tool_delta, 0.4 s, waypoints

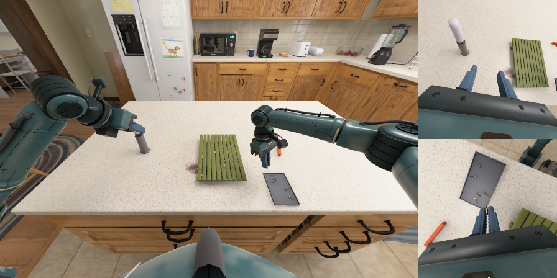R 234 436 378, 24 95 -21, -80 7 -60, 6. L -246 261 376, 11 76 64, 98 0 -18, 45. Base. Head 0 39. Camera 524, 0 63 78, 100 0 0

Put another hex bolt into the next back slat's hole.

R449568463499454520497 L499500500 B500500500 E499500
